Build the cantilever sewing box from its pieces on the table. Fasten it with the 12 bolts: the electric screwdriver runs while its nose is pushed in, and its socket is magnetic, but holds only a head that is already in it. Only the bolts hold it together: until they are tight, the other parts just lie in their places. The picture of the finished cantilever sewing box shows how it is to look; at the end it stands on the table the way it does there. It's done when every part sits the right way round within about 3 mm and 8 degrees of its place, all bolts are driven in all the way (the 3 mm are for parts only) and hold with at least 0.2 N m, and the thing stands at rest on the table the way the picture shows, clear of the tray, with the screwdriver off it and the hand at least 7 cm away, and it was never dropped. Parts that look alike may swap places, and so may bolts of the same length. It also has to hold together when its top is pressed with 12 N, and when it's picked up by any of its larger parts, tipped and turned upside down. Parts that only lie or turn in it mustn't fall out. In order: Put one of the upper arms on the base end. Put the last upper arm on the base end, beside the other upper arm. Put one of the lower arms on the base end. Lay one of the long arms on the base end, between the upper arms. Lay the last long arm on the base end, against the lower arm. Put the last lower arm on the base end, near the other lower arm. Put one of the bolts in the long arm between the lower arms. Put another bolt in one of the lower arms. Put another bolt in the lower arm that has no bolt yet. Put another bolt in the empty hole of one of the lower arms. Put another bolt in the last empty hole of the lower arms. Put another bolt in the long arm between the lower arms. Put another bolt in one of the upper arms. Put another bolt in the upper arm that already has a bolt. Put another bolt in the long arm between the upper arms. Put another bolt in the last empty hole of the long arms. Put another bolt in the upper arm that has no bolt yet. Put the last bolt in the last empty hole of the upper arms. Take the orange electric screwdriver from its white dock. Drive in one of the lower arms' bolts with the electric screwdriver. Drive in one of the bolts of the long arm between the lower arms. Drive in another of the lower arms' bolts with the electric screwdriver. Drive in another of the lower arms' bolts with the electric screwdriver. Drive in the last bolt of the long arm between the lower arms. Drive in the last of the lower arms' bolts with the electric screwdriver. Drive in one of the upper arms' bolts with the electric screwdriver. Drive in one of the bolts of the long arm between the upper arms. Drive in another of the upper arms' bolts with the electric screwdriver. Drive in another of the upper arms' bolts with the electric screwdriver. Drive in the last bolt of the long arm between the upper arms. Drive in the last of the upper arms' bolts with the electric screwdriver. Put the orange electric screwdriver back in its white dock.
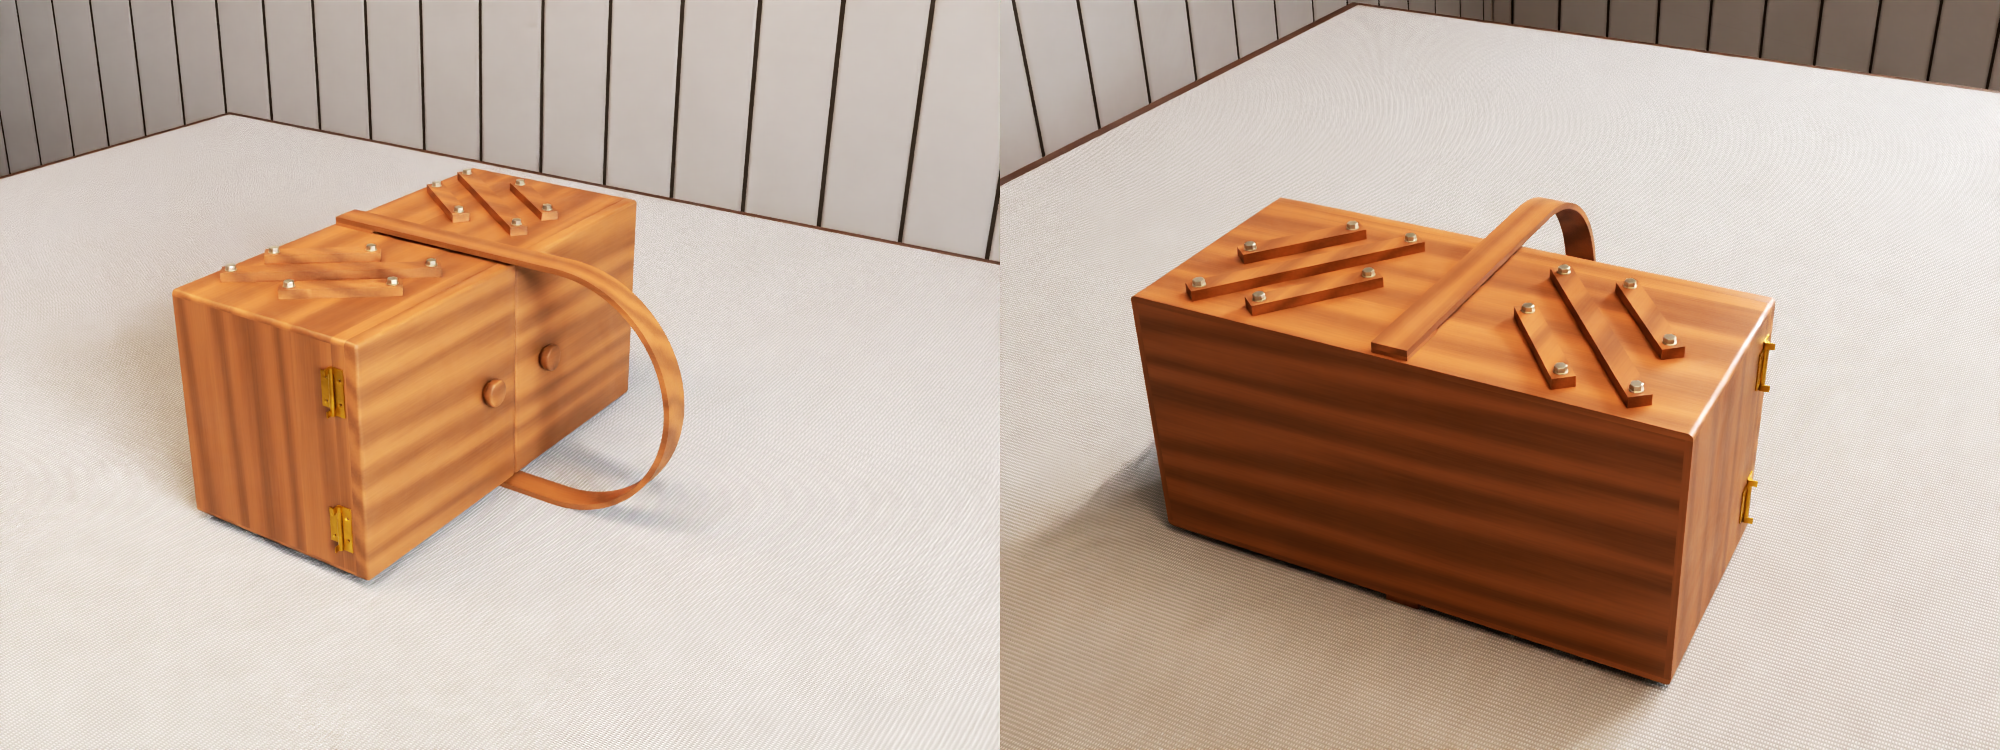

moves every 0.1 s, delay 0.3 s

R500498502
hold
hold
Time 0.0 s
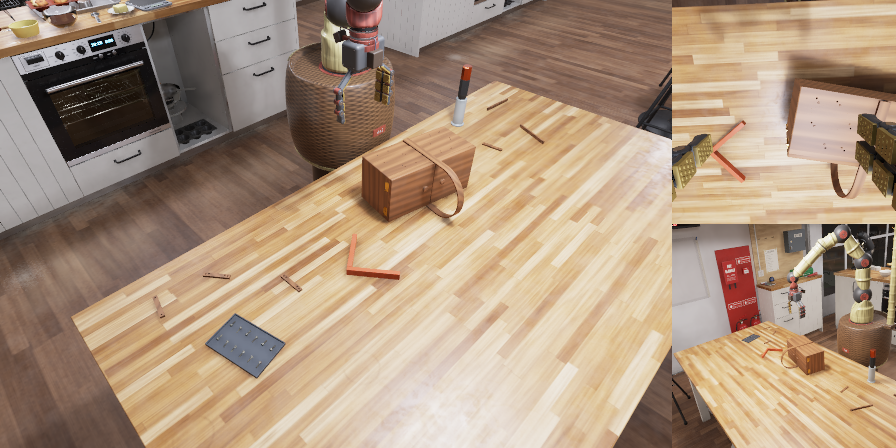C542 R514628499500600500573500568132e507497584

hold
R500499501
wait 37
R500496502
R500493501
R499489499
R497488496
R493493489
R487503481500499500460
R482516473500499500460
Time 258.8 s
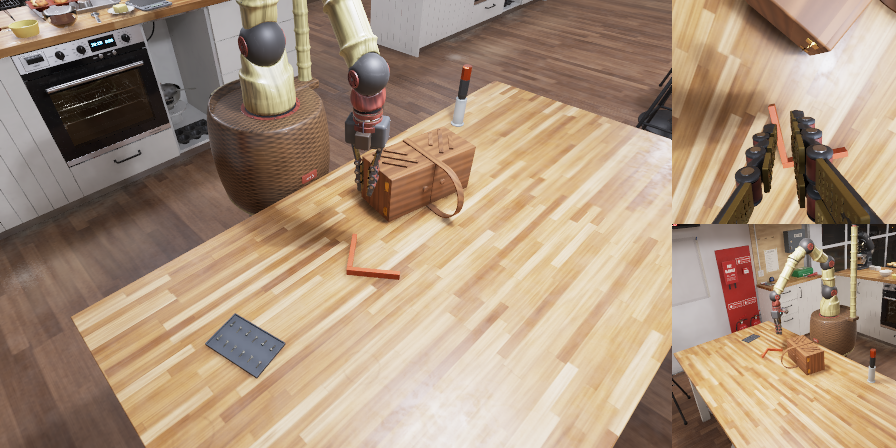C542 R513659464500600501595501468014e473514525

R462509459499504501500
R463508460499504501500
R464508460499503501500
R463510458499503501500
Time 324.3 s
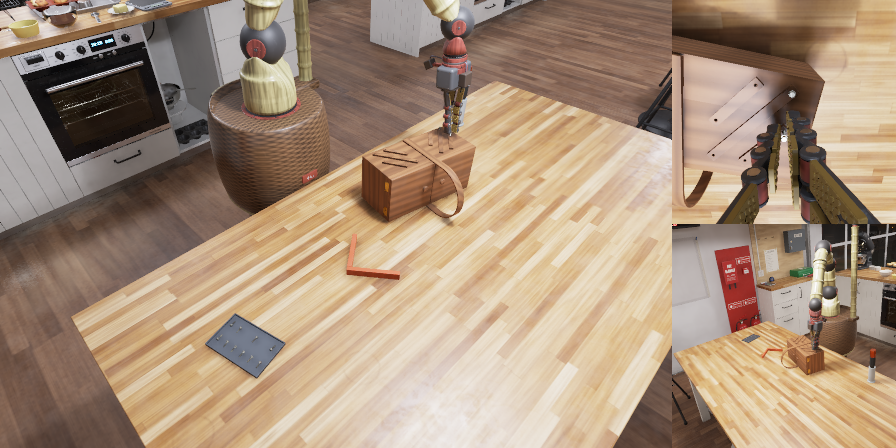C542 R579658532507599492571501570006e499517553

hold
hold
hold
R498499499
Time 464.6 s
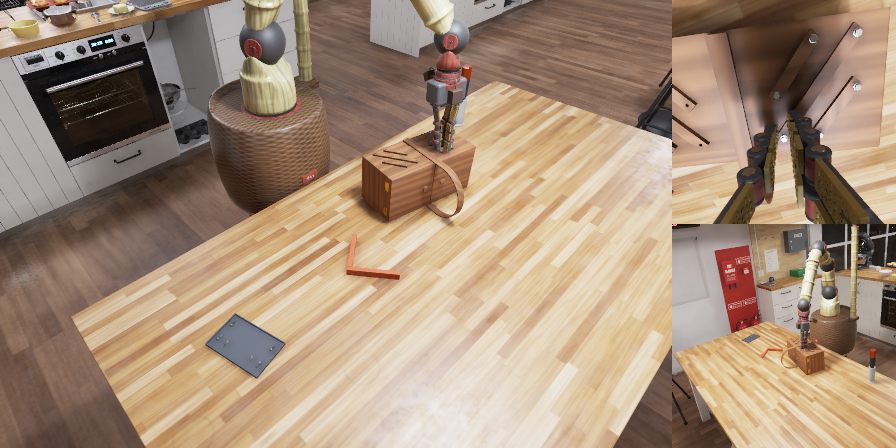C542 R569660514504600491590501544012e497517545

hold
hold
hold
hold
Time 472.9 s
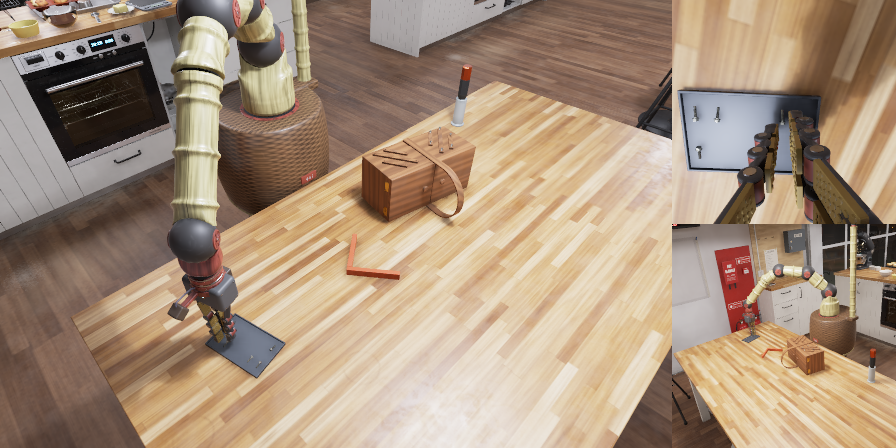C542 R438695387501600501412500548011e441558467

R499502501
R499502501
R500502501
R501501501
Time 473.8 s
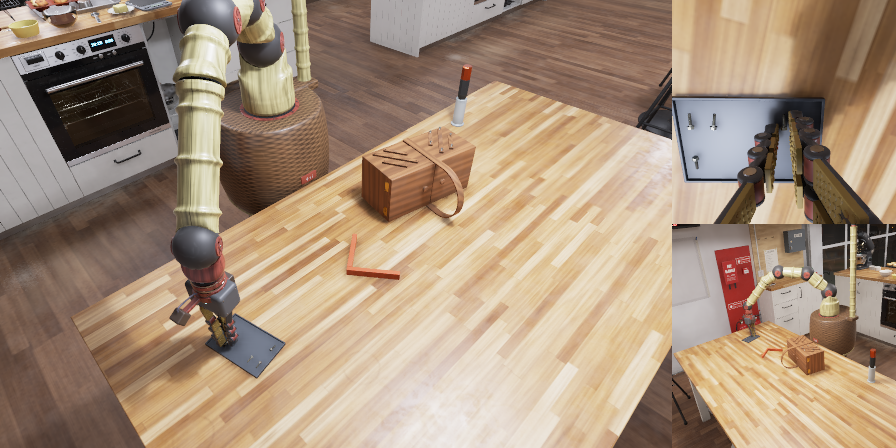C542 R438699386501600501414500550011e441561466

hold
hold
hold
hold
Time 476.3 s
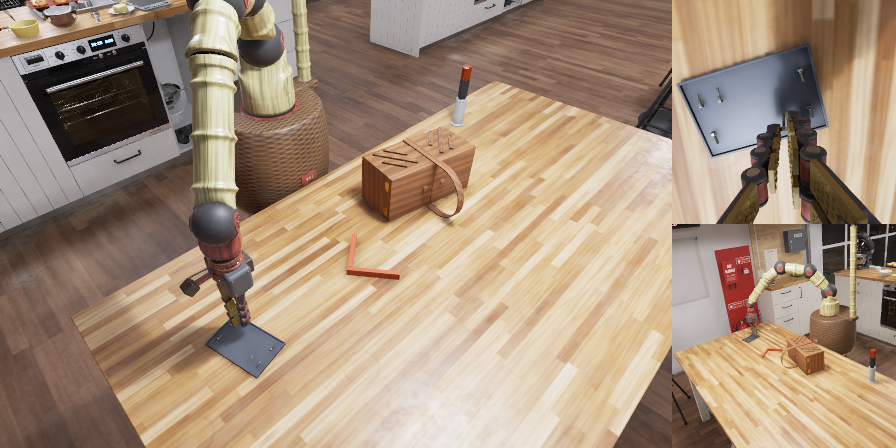C542 R448692395501600501437500578007e446551472

R536496536500541499500
R536496535500541499500
R536497536501541499500
R536496536501541500500
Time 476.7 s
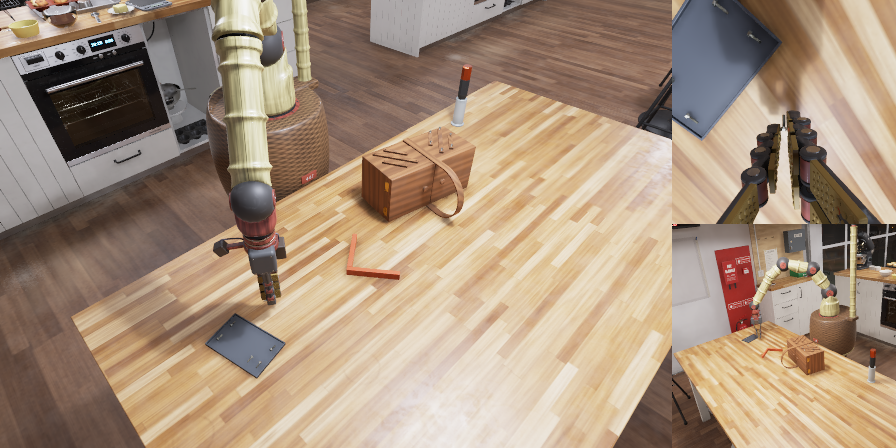C542 R462691409500600500489500599007e454544479

R536497538501541500500
R537496537500541499500
R538495538500541499500
R538495538500541499500
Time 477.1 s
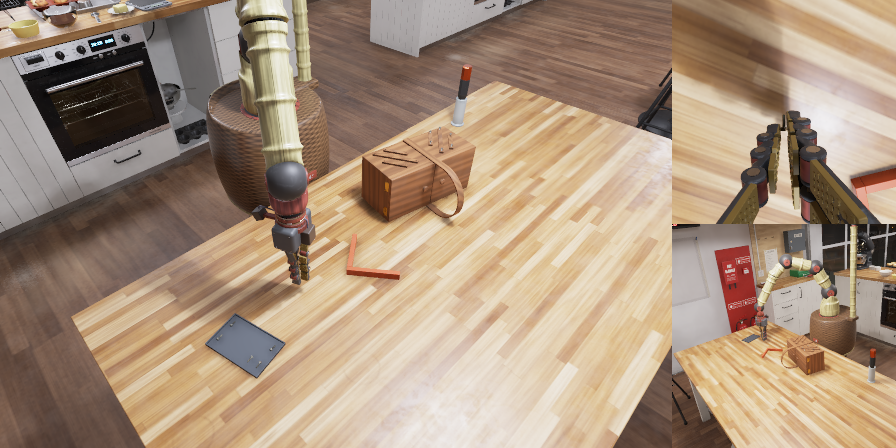C542 R476691423500600500545500589007e462538486

R538495537501541499500
R536497535501541499500
R532500532501538500500
R527503528501532500500
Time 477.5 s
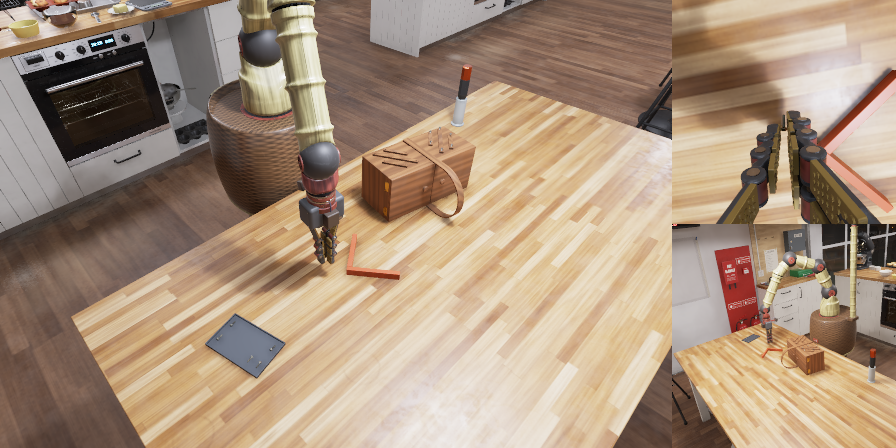C542 R491690439500600499586501551007e471534494

R521507522500524499500
R513510513500516499500
R506510507500508499500
R502507502501503499500
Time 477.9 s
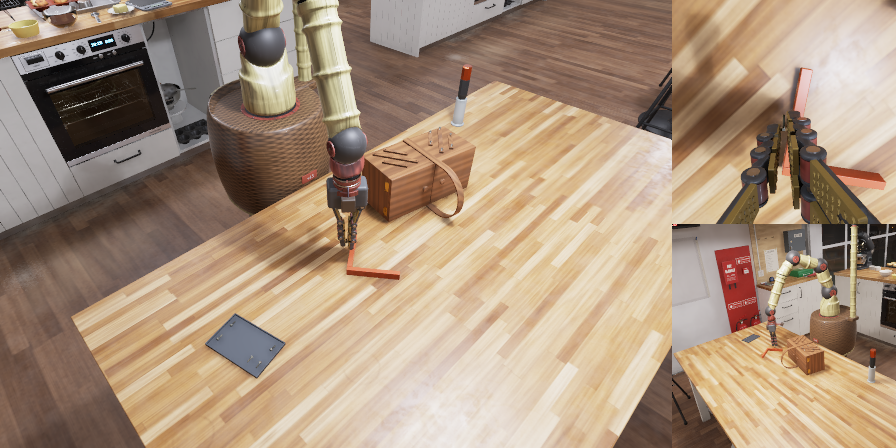C542 R505690453499600500600501496007e480532501

R500504501
R499501500
R499500501
hold
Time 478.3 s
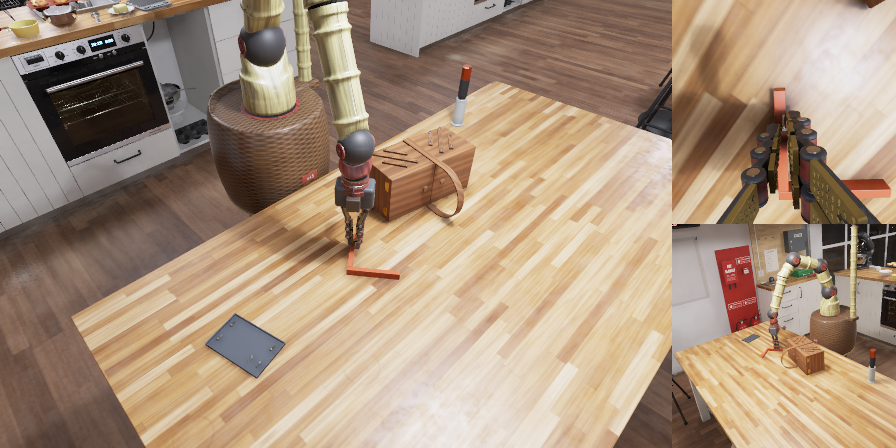C542 R508694456499600500599501486007e482534500

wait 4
R499499500499500500504
hold
R499499501501500500500
R500498501504500500500
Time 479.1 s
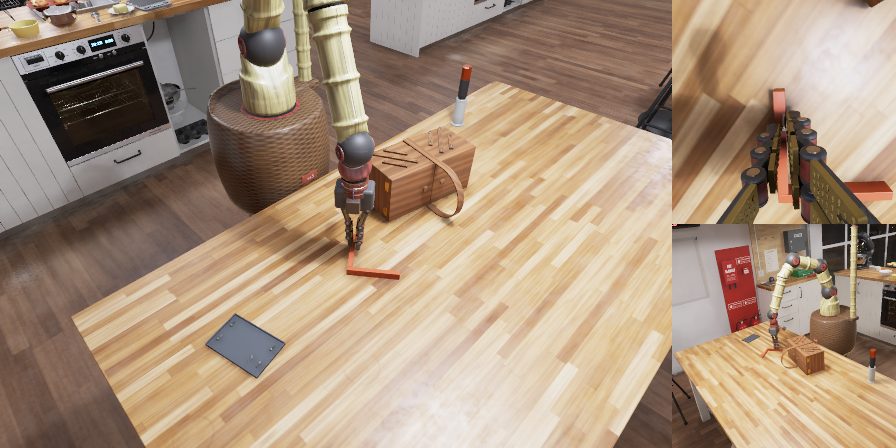C542 R508695455500600500599500486007e482535500

R500498501508500499500
R499498502513500498500
R499497502516500497500
R499497502518500497500
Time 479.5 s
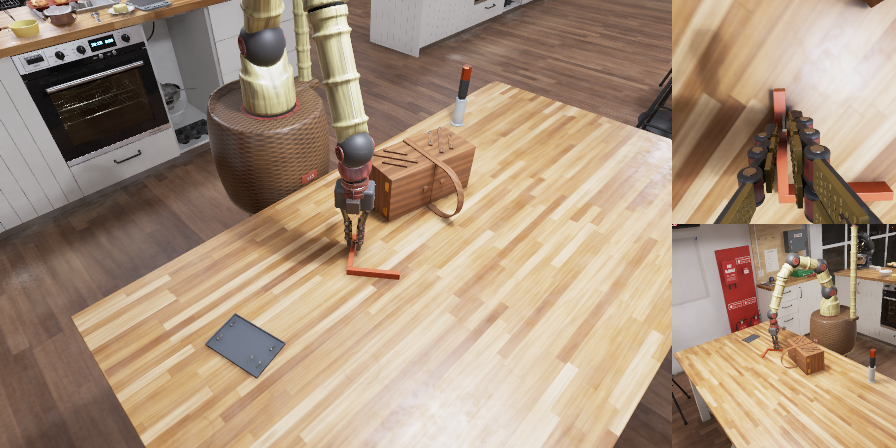C542 R508695455499600502599501486011e482535499

R500498502519500497500
R500498501520500497500
R499498501520500496500
R499498500519501496500
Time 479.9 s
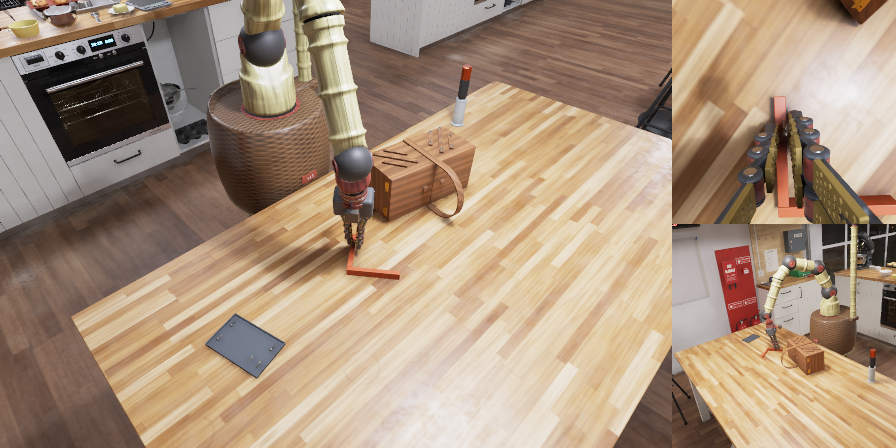C542 R508694456502598522599501486011e481539492

R499499499519501497500
R498499499519500497500
R498500499520500497500
R499500499519500497500
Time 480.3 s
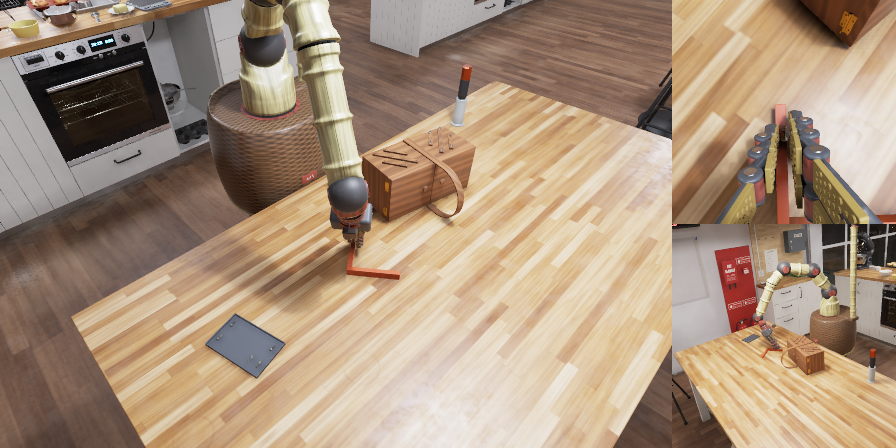C542 R508694456507588548599500486011e479549481

R499501499519500497500
R500500499519500497500
R499501499520500498500
R499501499520500498500
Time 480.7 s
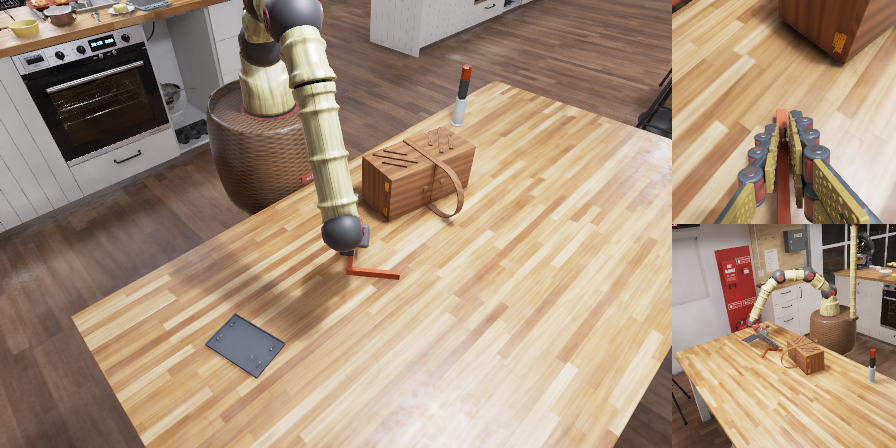C542 R507694455510571569599500486011e478564470

R499502500519500497500
R499502500518500497500
R499501500515500498500
R500501501511500499500
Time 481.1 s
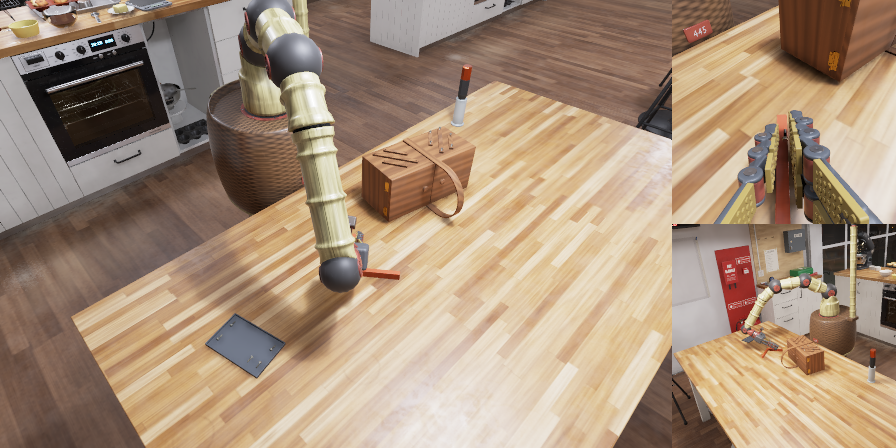C542 R507695453512550586599501486011e478583462

R500500501507500499500
hold
hold
hold
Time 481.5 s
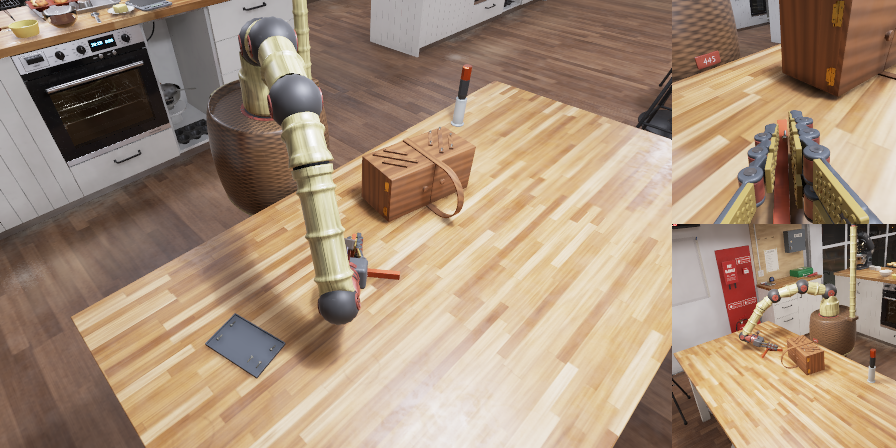C542 R507696452513531594599500486011e477600458

hold
hold
hold
hold
R501499503
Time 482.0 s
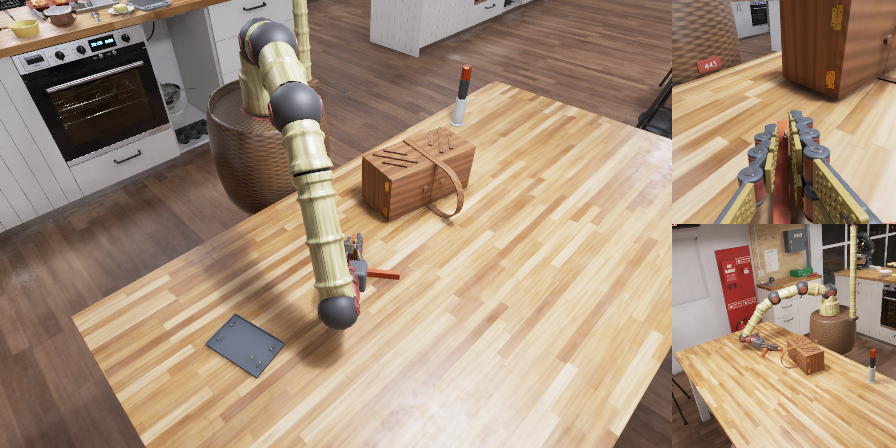C542 R507696452513528595599500486011e477603458

R501500505
hold
R500499502499501500490
hold
R500498502500500500500
hold
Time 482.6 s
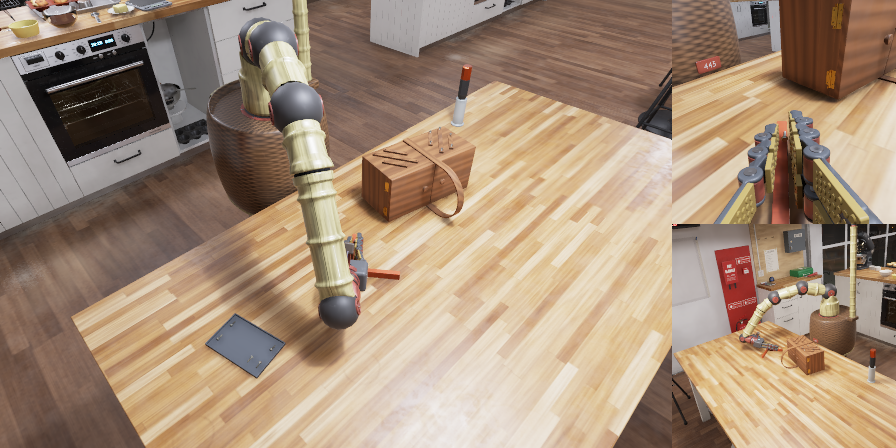C542 R507697453513528595599500486011e477602458

hold
R500498501
hold
hold
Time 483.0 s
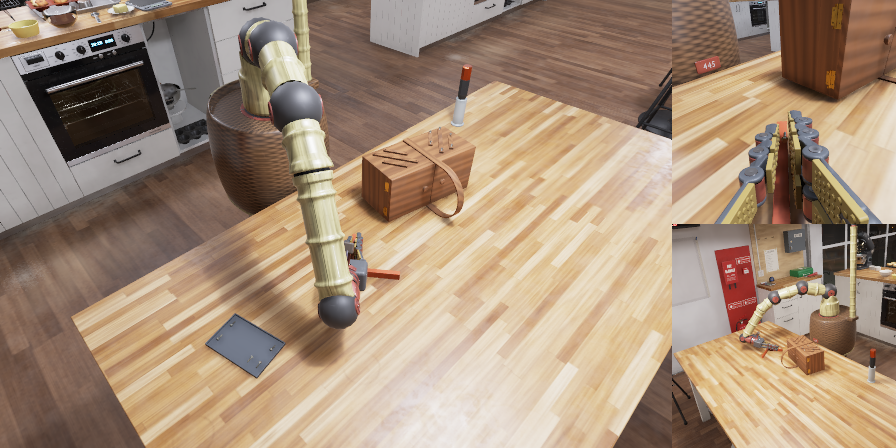C542 R507697453513528595599500486007e477602458

hold
hold
hold
hold
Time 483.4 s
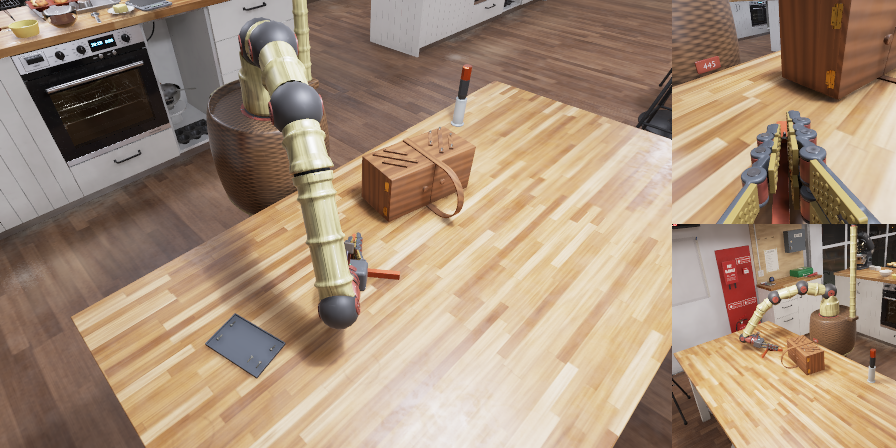C542 R507697453513528595599500486006e477602458

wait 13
R500496501
R500492501
R500485502499500500500
R500480504498500500500
R501477507495499499500
R503477510491499499500
